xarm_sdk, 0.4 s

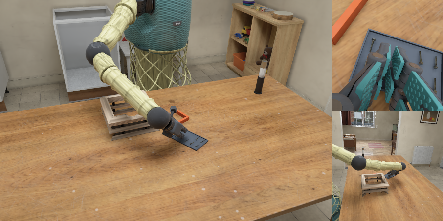R 831 -319 42, -29 65 -70, 91 41 0, 6. Base. Camera 1705 -862 816, -74 39 -54, 46 89 1
arm.set_servo_cartesian([831.1, -319.4, 42.1, 179.8, -45.2, 114.2])
arm.set_gripper_position(46)
base.move(0.0, 0.0, 0.0)

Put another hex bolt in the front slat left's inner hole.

arm.set_servo_cartesian([824.3, -326.1, 106.8, 178.6, -41.3, 115.6])
arm.set_gripper_position(0)
